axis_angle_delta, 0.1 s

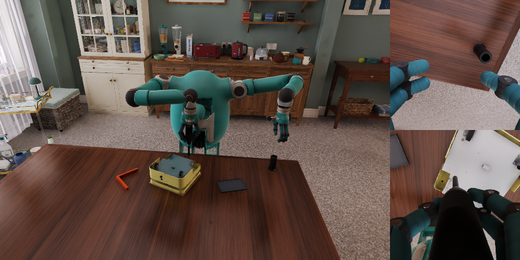R 387 -24 270, -1 -3 -100, 11 -99 3, 21, tips 0 -19 146, 12 22 146, -12 16 147. L 329 441 273, 0 0 -100, -98 -18 0, 60, tips 0 39 138, 12 -38 138, -12 -38 138. Base. Camera 1551 108 922, -89 -8 -46, -9 100 1

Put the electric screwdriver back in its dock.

right position: -0.8 4.4 -0.7; rotation: 0.68 -0.28 0.68 0.6; gripper: 0.6; thumb: 0.0 3.0 -1.6; index: 0.0 -3.0 -1.5; middle: 0.0 -1.8 -0.7
left position: 0.0 0.0 0.0; rotation: -0.77 -0.64 0.01 0.1; thumb: 0.0 -0.1 -0.1; index: 0.0 0.0 0.0; middle: 0.0 0.0 0.0
base: 0.0 0.0 0.0
